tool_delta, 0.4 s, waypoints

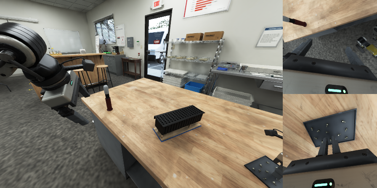R 539 448 187, 0 100 -3, 96 1 28, 14. L -198 189 275, 11 91 41, 31 36 -88, 108. Base. Camera 478, 0 45 89, 100 0 0

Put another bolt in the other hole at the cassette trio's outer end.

R500501516500500501501 B500500500
